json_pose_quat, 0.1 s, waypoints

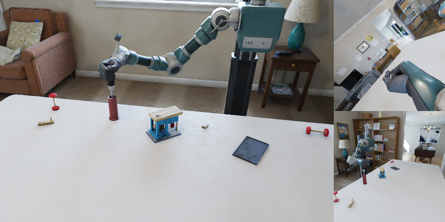R 506 -582 245, 77 63 -11, 64 -77 2, 0, tips 35 65 102, 21 41 65, 5 39 66, -9 33 65, -21 30 64. Base. Camera 1442 -235 662, -85 -12 -51, -15 99 1
{"arm": {"position": [0.506, -0.582, 0.245], "rotation": [0.218, -0.697, -0.260, -0.632], "gripper": 0.000, "thumb": [0.035, 0.065, 0.102], "index": [0.021, 0.041, 0.065], "middle": [0.005, 0.039, 0.066], "ring": [-0.009, 0.033, 0.065], "little": [-0.021, 0.030, 0.064]}, "base": [0.000, 0.000, 0.000]}

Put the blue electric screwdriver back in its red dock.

{"arm": {"position": [0.506, -0.583, 0.217], "rotation": [0.215, -0.695, -0.262, -0.634], "thumb": [0.034, 0.067, 0.101], "index": [0.021, 0.046, 0.055], "middle": [0.005, 0.044, 0.054], "ring": [-0.011, 0.040, 0.048], "little": [-0.023, 0.041, 0.048]}, "base": [0.000, 0.000, -0.001]}
